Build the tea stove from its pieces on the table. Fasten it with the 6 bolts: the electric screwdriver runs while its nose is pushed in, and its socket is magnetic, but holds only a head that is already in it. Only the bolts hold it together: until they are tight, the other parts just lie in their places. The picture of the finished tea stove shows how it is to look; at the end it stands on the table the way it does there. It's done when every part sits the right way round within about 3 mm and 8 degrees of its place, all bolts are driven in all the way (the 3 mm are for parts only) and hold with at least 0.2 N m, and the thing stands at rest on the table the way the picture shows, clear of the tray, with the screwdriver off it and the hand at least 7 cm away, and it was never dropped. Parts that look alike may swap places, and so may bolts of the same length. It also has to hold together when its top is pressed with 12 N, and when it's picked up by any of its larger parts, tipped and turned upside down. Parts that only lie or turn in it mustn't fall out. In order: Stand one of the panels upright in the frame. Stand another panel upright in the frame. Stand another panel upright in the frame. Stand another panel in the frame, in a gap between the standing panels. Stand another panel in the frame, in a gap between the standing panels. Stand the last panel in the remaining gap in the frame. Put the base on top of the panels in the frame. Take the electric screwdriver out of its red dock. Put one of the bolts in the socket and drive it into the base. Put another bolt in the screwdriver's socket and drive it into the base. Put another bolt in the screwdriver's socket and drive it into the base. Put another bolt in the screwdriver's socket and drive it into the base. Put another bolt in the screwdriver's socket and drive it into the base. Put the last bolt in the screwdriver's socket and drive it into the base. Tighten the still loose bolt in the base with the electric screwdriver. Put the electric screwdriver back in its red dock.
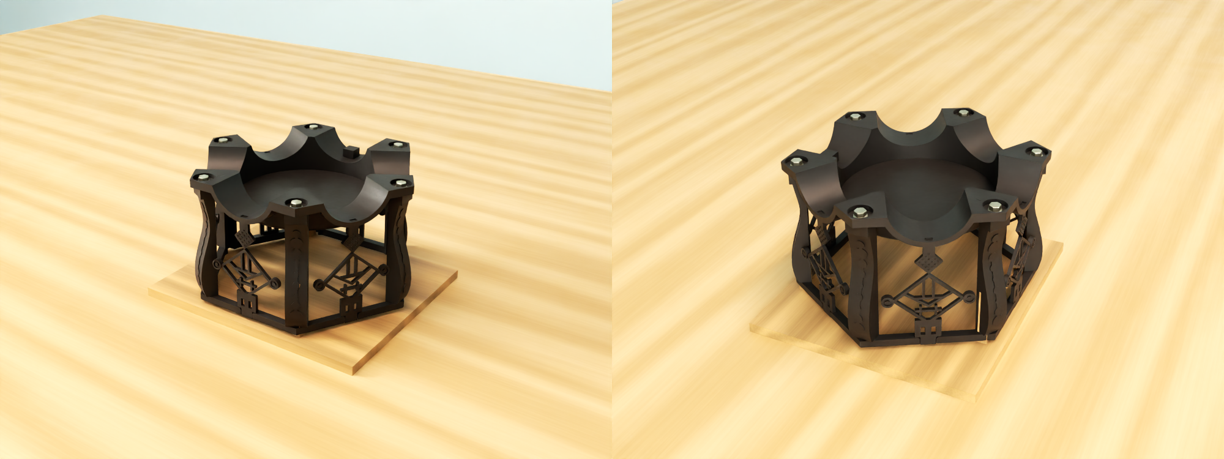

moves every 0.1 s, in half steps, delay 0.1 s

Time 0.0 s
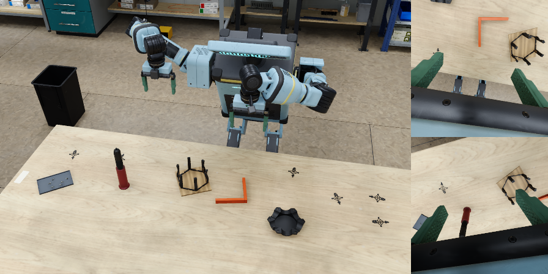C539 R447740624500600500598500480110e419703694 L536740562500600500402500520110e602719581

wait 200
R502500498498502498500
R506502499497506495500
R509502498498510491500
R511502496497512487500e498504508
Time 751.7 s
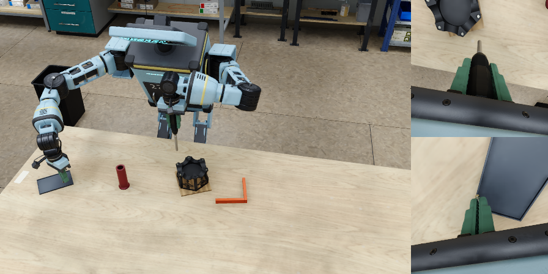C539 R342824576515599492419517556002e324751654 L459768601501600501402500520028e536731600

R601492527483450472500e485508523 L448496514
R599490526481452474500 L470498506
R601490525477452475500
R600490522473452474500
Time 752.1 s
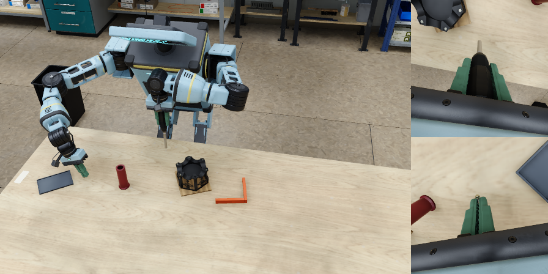C539 R364821582537592488410539519002e320753659 L449767604500600501402500520028e524729598

R600492522468456475500 L500500500
R597492524466458477500
R597490526464460478500 L500498500
R597488526462460478500
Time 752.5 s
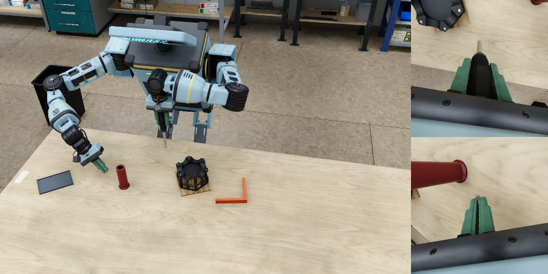C539 R386819587557580483419553477002e319759663 L449767604500600501402500520028e524729598

R599488524462460476500e507532504
R600486522460462475500
R598486522457466479500
R595486524455470481500
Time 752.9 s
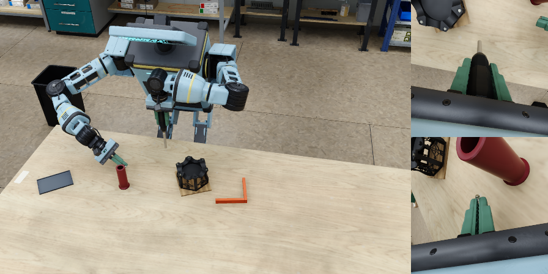C539 R408816592575563480440552440002e321766663 L449767604500600501402500520028e524729598

R595486526451474480500
R598488528449476479500
R599486526447478481500
R595484526449480481500
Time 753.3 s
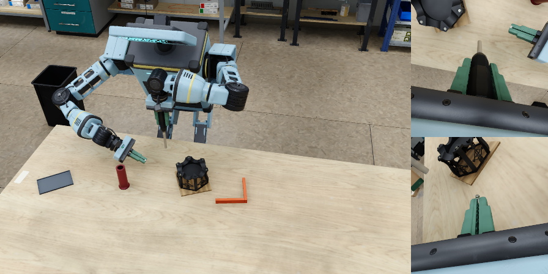C539 R429814597587544476461531413002e325777663 L449767604500600501402500520028e524729598

R586486528455480483500
R574490525460482484500e541554500
R549494518472488488500
R527498510485494495500
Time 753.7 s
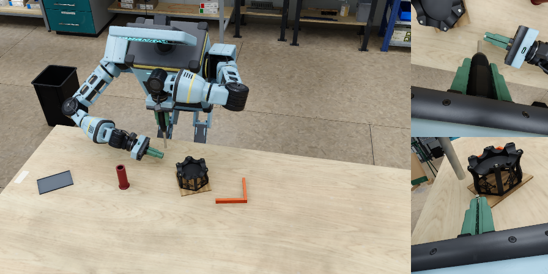C539 R447811602594525478476504403002e334790663 L450767604500600501402500520028e524729598

R511500504494498499500
hold
R500500502
hold
hold
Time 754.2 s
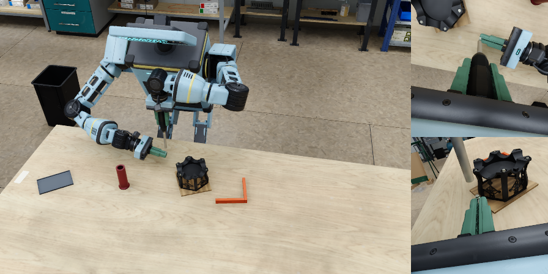C539 R449810603595523478477500403002e337792663 L449767604500600501402500520028e524729598

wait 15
L500500500
L500502498
L500508498
L498516498
L498520498
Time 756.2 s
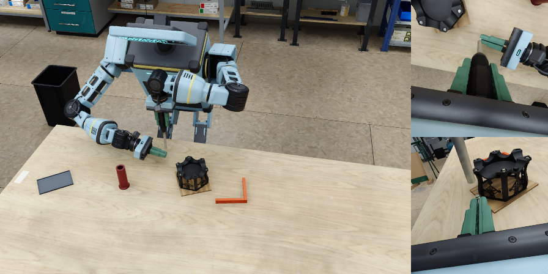C539 R449811603595523478477500403002e336792663 L449768604500600501402500520028e524730598

L498522498
L498520500
L500514500
L500508500
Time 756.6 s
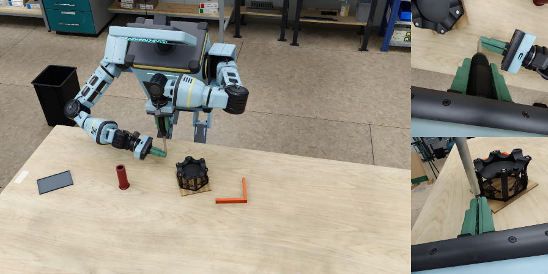C539 R449811603595523478477500403002e336792663 L449773603500600501402500520028e524732598

R500498500
L498502500498488500500
L496502499498446500500e498488502
L496504497500406500500
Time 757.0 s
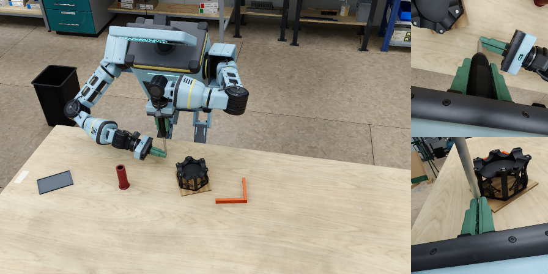C539 R449811603595523478477500403002e336792663 L449774603500600501401500517028e524733598

L498504498500390500500
L500504498500396500500e504486503
L502500500498438500500
L501500504498490500500
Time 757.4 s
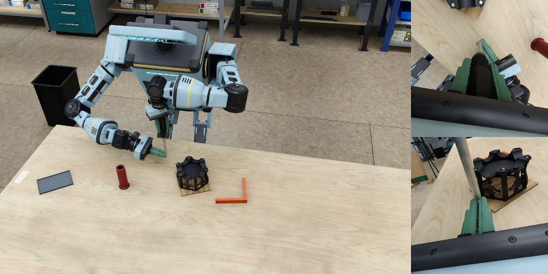C539 R449811603595523478477501403001e337792663 L449774603501600502416502445028e524730598

L499500504498550500500
L498498502500596500500
L498500500500612500500
L498500500500614500500
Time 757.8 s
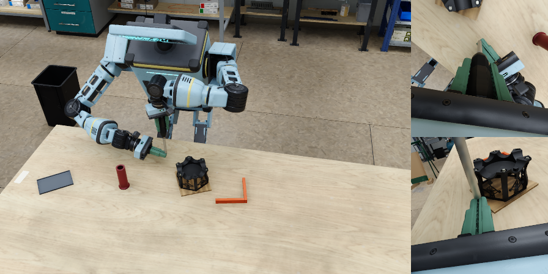C539 R449810603595523478477500403002e337792663 L449774603501600501404501472028e524731598

L498500498500614500500e498510498
L501500496500616502500
L503500495500614502500
L503498495498604502500
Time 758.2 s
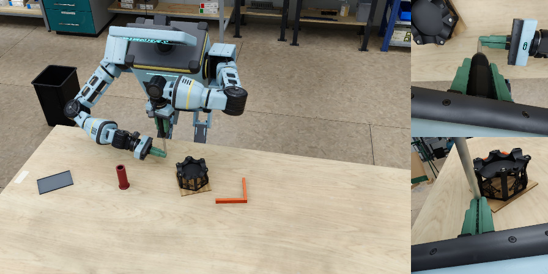C539 R449811603595523478477500403002e336792663 L449775603501600501417500555028e524734597

L502502498498562502500
L500500500498510500500
L500500502498450500500e502486502
L498500502498404500500
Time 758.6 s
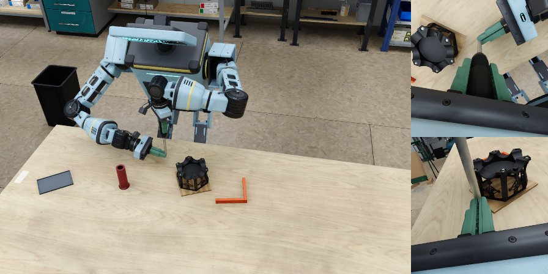C539 R449810603595523478477500403002e336792663 L449774603500600501450499587028e524736597

L498500500498388500500
L500502500498396500500
L500498500498438500500
Le504492501
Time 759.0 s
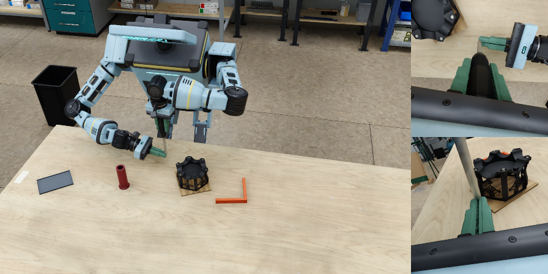C539 R449811603595523478477500403001e337792663 L449774603501600501404500529028e524734598

hold
hold
hold
hold
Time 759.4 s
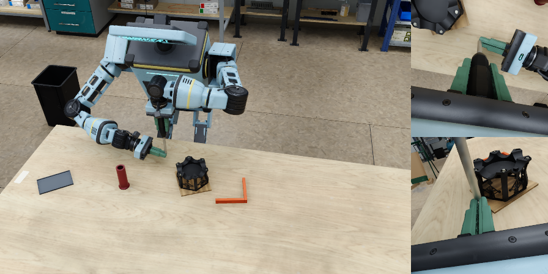C539 R449810603595523478477500403002e337792663 L449774603501600501402500521028e524733598

hold
R500500500500500500514
R500500500500500500510
L500500500
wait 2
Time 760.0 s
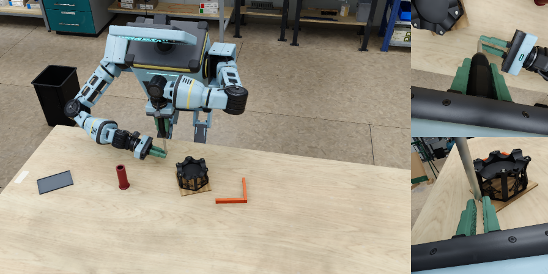C539 R449810603595523478477500403012e337792663 L449775603501600501402501521028e524733598

hold
L500496500
L500492500
L500484498
L500470500
L498466502
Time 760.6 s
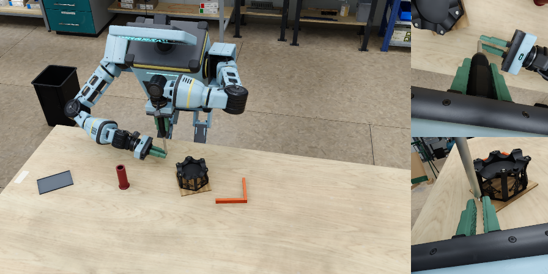C539 R449810603595523478477500403012e337792663 L449773603501600501402501521028e524732598

L498474502
L500484498500498500500
L500492498
hold
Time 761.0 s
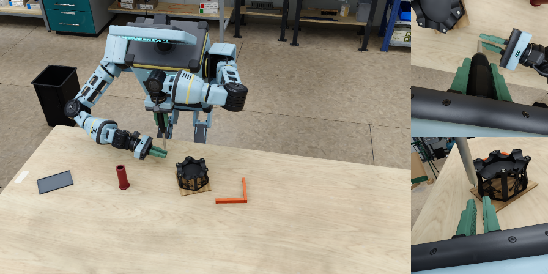C539 R449810603595523478477500403012e337792663 L449768603501600501402501520028e523729598

hold
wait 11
L502498498
L508498491
L519498479e522494504
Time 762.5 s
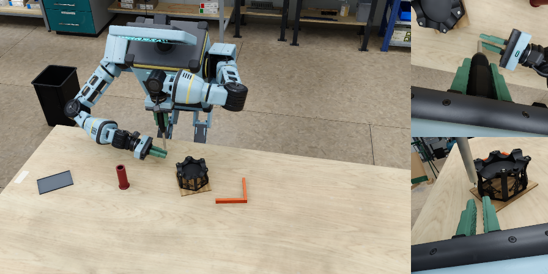C539 R449810603595523478477500403012e337792663 L449767603501600501402501520028e523729598

L537500461e541482510
R503496496498502498500e502510500 L552502445
R511486484498510491500 L564502436e558502514
R517478475497518487500 L569502430
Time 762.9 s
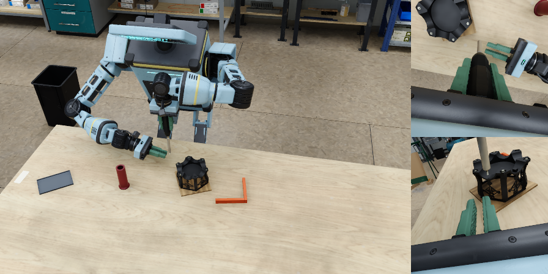C539 R449810603595523478477500403012e337793663 L454767596501600501402500520028e531728600

R519470467493522484500 L570496429
R517480475497520485500 L569504430500500500500
R509488486 L569502430
R503496496498502498500 L564506436
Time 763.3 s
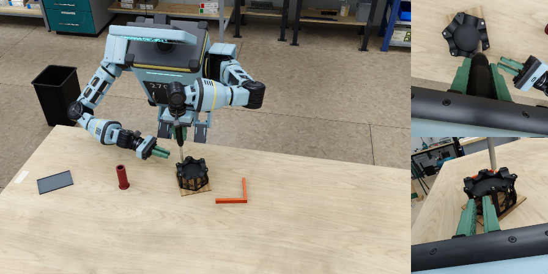C539 R453805597592511463463500407012e340795662 L471768579500600501402500520028e542730603

L552510447
L534514462
L519512479
L507510493
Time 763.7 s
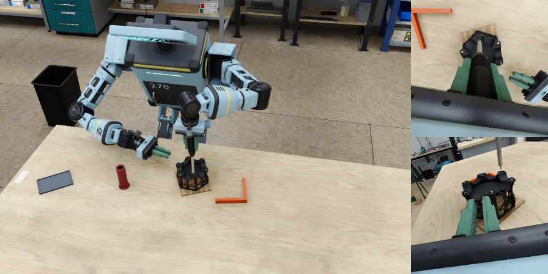C539 R454805596592510462462500407012e341795662 L482771567500600501402500520028e547732604

hold
hold
hold
hold
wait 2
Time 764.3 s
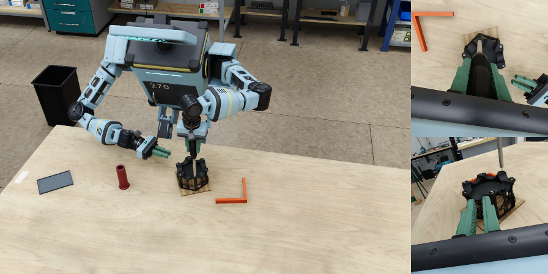C539 R454805596592510462462500407012e341795663 L483772566500600501402500520028e548733605

hold
hold
hold
hold
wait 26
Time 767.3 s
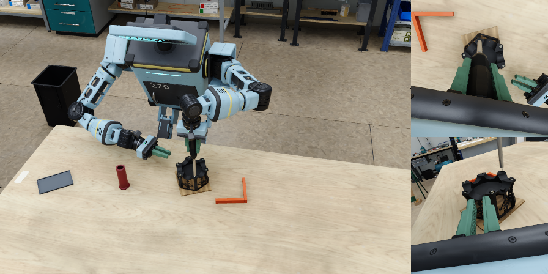C539 R454805596592510462462500407012e341795663 L483772566500600501402500520028e548733605

hold
hold
hold
hold
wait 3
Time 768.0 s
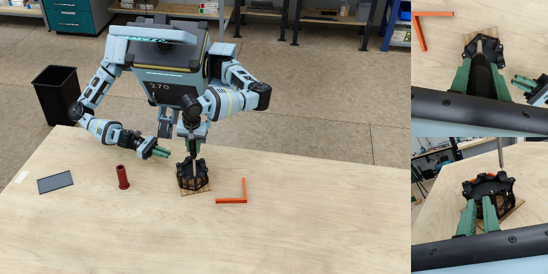C539 R454805596592510462462500407012e341795663 L483772566500600501402500520028e548733605

hold
hold
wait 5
L500500500
L500502500
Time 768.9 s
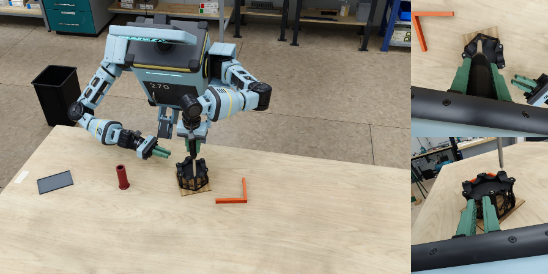C539 R454805596592510462462500407012e341795663 L483772566500600501402500520028e548733605

L500504500
L500506500
L500506500
L500506500
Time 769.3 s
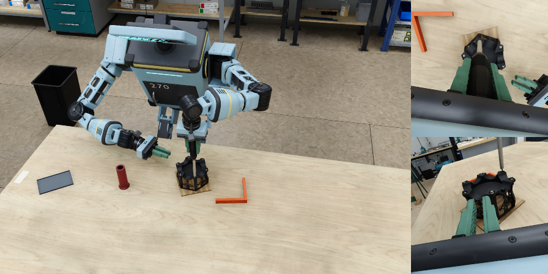C539 R454805596592510462462500407012e341795663 L483773566500600501402500520028e548734605

L500504500
hold
L500506498
hold
hold
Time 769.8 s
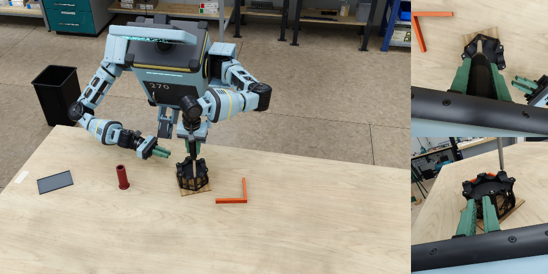C539 R454805596592510462462500407012e341795663 L483774566500600501402500520028e548734605

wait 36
L500502500
hold
L502500500
hold
hold
L500500500
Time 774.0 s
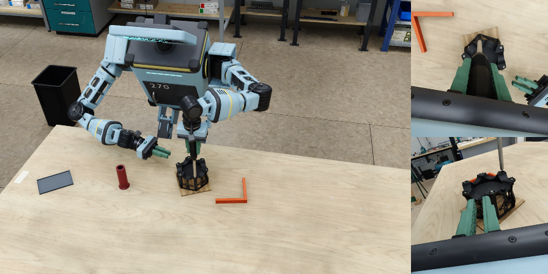C539 R454805596592510462462500407012e341795662 L484774566500600501402500520028e548734605

L500500500
L498500502
hold
hold
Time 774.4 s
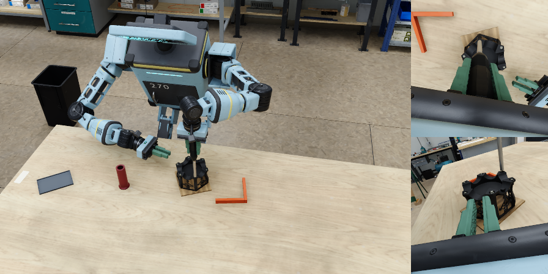C539 R454805596592510462462500407012e340795662 L483774566500600501402500520028e548734605

L500498500
Le502492502
Re494494491
Le500498500
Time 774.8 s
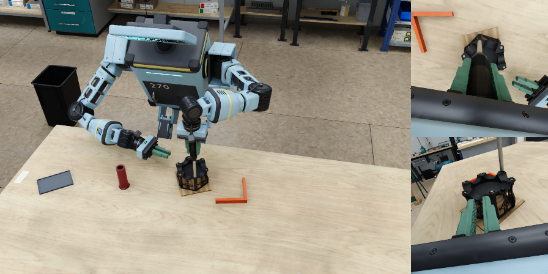C539 R454805596592510462462500407012e341795663 L483774566500600501402500520028e548734605

hold
hold
hold
hold
